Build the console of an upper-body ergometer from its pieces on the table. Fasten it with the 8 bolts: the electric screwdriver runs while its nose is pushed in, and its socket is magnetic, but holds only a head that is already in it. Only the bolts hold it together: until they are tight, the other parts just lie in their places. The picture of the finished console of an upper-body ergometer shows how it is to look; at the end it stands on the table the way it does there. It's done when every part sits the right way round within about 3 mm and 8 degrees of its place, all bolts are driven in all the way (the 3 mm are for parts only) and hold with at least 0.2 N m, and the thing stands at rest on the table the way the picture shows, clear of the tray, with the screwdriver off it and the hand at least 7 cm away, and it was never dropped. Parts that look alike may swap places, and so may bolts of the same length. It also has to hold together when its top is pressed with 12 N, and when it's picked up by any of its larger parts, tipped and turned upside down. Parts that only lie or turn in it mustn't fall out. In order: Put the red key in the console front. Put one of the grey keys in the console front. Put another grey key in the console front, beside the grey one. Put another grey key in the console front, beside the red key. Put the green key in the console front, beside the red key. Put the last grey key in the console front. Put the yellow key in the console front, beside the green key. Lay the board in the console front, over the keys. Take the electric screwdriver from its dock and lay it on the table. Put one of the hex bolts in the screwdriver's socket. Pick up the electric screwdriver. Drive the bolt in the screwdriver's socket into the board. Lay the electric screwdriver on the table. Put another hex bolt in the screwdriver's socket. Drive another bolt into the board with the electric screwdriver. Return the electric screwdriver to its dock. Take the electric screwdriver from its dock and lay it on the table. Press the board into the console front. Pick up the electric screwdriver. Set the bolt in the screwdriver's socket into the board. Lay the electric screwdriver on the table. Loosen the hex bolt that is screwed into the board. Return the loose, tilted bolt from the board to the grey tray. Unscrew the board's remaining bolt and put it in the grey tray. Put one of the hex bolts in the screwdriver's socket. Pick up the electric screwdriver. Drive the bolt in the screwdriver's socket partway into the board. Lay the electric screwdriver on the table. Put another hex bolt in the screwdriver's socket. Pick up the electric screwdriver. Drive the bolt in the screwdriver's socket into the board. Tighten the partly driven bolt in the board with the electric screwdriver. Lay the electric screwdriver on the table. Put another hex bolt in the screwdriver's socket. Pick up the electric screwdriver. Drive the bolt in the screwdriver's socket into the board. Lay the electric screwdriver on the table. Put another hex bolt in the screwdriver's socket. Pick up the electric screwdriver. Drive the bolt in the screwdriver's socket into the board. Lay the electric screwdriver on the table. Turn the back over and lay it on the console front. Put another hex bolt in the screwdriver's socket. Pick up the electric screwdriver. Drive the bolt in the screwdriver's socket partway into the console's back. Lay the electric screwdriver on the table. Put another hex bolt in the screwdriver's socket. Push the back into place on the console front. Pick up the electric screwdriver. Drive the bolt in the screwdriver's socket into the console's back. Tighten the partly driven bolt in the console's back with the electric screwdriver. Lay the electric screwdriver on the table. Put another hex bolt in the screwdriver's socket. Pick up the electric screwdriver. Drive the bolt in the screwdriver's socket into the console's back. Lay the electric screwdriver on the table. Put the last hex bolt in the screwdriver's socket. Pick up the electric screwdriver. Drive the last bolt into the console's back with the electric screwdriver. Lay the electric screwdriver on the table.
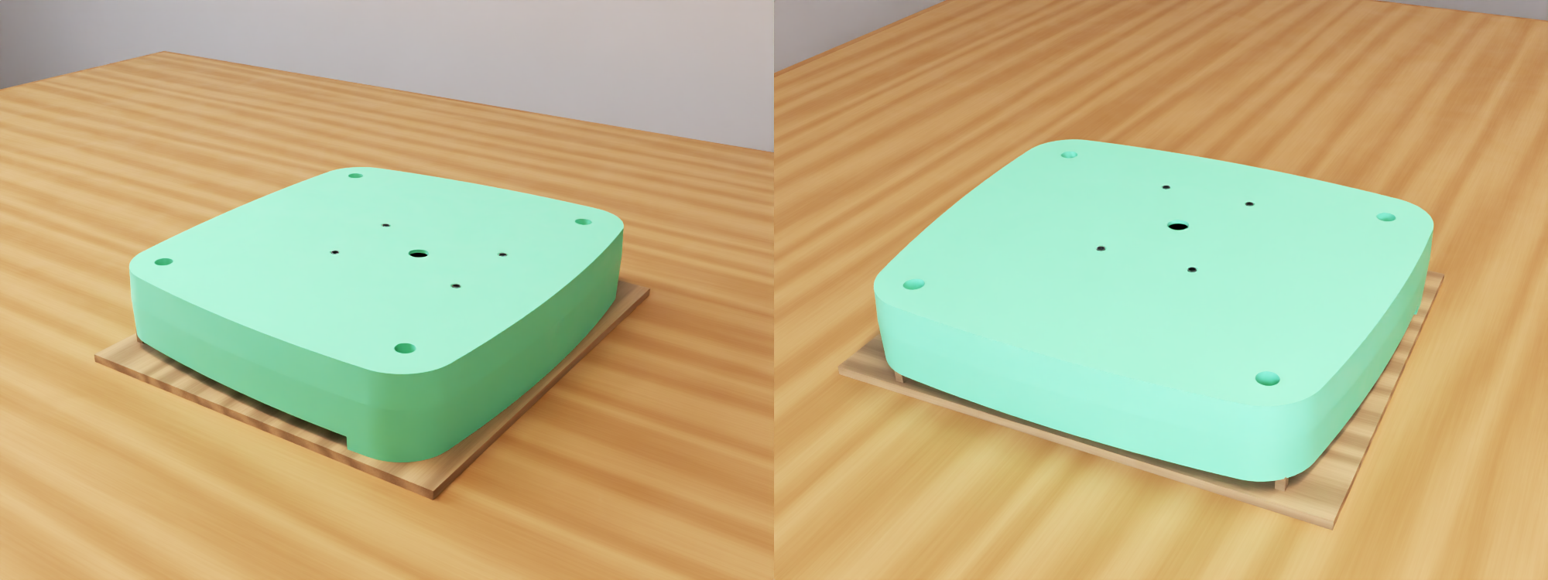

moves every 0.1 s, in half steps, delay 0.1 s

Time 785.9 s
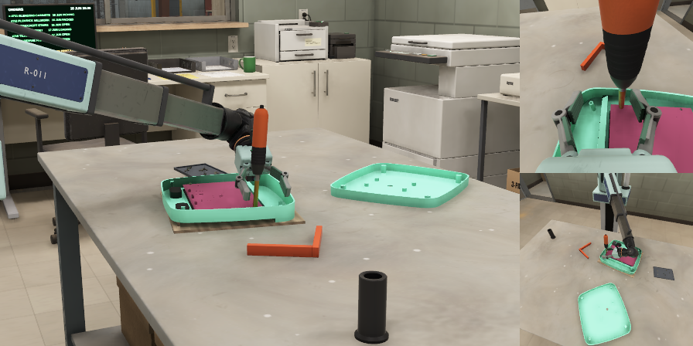C513 R503603630525544414404498471077e471569663

R500516500
R500512500
R500510500
hold
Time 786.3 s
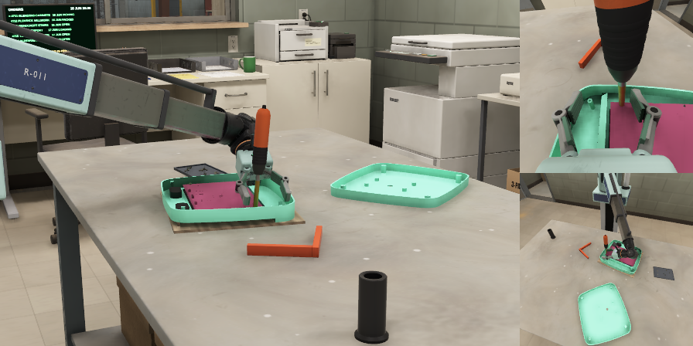C513 R503605630524544414404498473077e472572663

R500504500
R500502500500500500493
hold
hold
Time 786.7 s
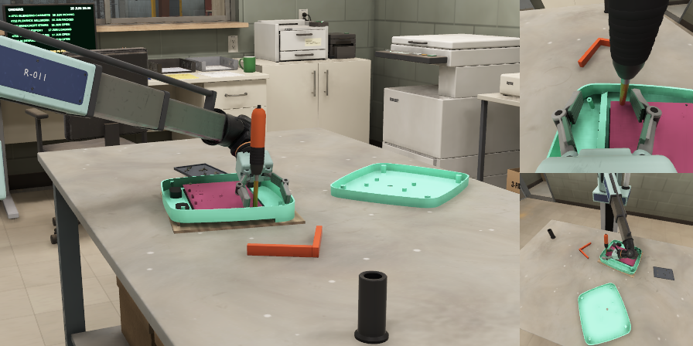C513 R503606630524544414404498473077e472572663

hold
R500500500500500500460
R500500500500500500460
R499500498500500500460
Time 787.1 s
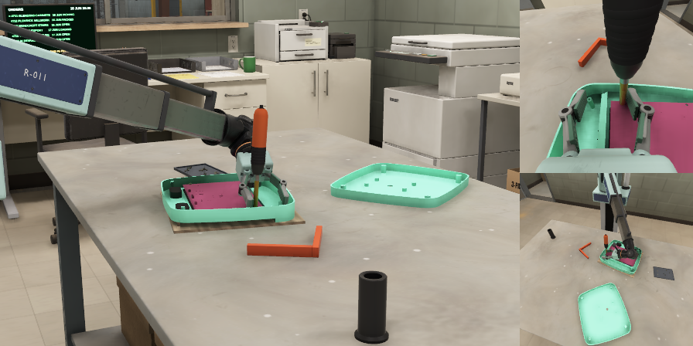C513 R503606630524544414404498473062e472572663

R497500499500502500460
R497500499500502500460
hold
hold
